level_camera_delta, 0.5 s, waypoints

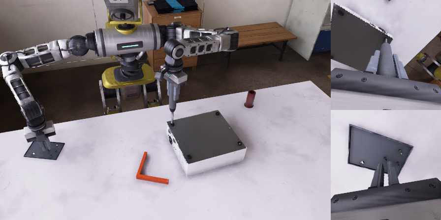R -514 912 821, 0 100 0, 91 0 41, 11. L 32 699 915, 0 100 0, -59 0 81, 30. Base. Camera 1710, 0 65 76, 100 0 0

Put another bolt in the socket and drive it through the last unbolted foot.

R500498500500500499500 L500496500500500500470 B500500500
